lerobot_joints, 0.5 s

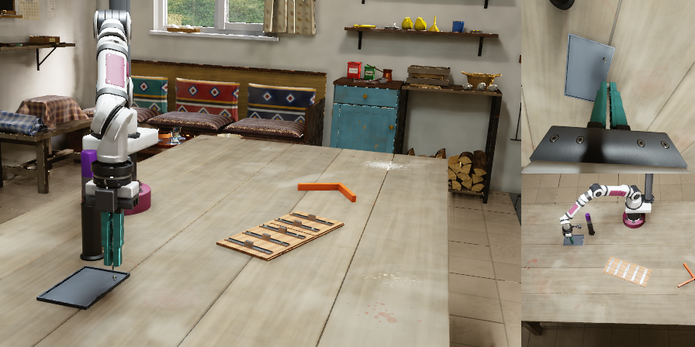R joints 61 53 73 -18 63 2, 239 -441 822, -1 0 -100, 98 17 -1, 5. Camera 752 -1339 1242, -26 93 -25, 96 28 4
{"j1.pos": 61.3, "j2.pos": 53.1, "j3.pos": 73.2, "j4.pos": -17.7, "j5.pos": 63.1, "j6.pos": 2.0, "grip.pos": 6}

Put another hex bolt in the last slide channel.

{"j1.pos": 53.3, "j2.pos": 45.0, "j3.pos": 87.2, "j4.pos": -15.5, "j5.pos": 56.1, "j6.pos": -40.7, "grip.pos": 0}
